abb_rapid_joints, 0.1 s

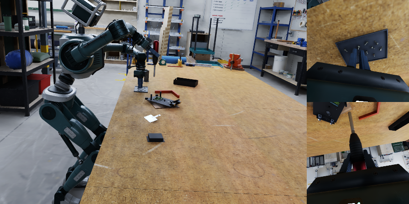R joints 124 26 -98 116 -113 76 -93, 488 -21 287, 78 13 -61, -17 99 0, 34. L joints 85 52 -93 119 -97 84 -140, 393 187 28, 3 -2 -100, 47 88 0, 9. Torso joints 263. Base. Camera 433 -1713 511, 3 95 -30, 100 -1 6
T_ROB_R: MoveAbsJ [123.7,26.0,-97.7,116.4,-112.5,75.7,-93.3], vmax, fine, tool0;
T_ROB_R: g_MoveTo 33.7;
T_ROB_L: MoveAbsJ [85.2,51.9,-92.7,119.5,-97.0,84.4,-140.2], vmax, fine, tool0;
T_ROB_L: g_MoveTo 9.4;
Set_torso [262.9];
Set_base [0.0,0.0,0.0];

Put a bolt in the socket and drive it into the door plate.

T_ROB_R: MoveAbsJ [123.8,26.1,-97.6,116.5,-112.5,75.8,-93.3], vmax, fine, tool0;
T_ROB_R: g_MoveTo 0.1;
T_ROB_L: MoveAbsJ [85.1,51.8,-92.7,119.5,-97.1,84.4,-140.2], vmax, fine, tool0;
T_ROB_L: g_MoveTo 9.7;
